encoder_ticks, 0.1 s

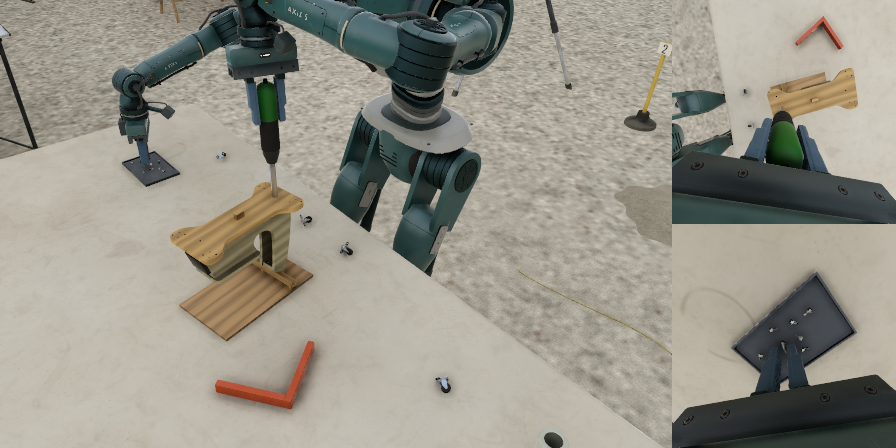R joints 41 50 -48 65 -116 78 -148, 487 -446 28, 0 0 -100, 43 90 0, 11. L joints 99 29 -83 102 95 -107 147, 432 115 350, 5 16 -99, 96 -28 0, 34. Torso joints 441. Base. Camera 902 918 800, -49 -64 -60, -79 61 0
2511,2623,1497,2787,723,2934,359,11,3176,2377,1103,3214,3128,828,3721,34,441,0,0,2048

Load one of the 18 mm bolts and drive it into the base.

2510,2621,1497,2784,723,2930,358,11,3058,2374,1234,3217,3056,745,3725,0,444,0,0,2048
